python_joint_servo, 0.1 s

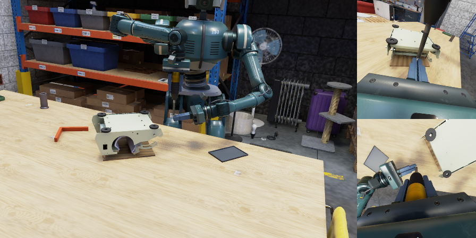R joints 104 34 -101 99 -79 85 63, 463 -129 267, 0 0 -100, -1 -100 0, 35. L joints 39 18 -62 80 -67 36 -76, 464 -118 134, 8 -97 -23, -100 -8 1, 2. Torso joints 421. Base. Camera 1680 -133 579, -94 2 -35, 0 100 6
right.servo_j([1.819, 0.593, -1.771, 1.726, -1.378, 1.483, 1.107])
right.gripper.move(0.035)
left.servo_j([0.686, 0.308, -1.083, 1.388, -1.167, 0.622, -1.322])
left.gripper.move(0.002)
torso.move(0.421)
base.move(0.000, 0.000, 0.000)

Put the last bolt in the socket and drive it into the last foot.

right.servo_j([1.807, 0.593, -1.775, 1.725, -1.388, 1.470, 1.106])
right.gripper.move(0.000)
left.servo_j([0.686, 0.309, -1.083, 1.389, -1.166, 0.622, -1.322])
left.gripper.move(0.000)
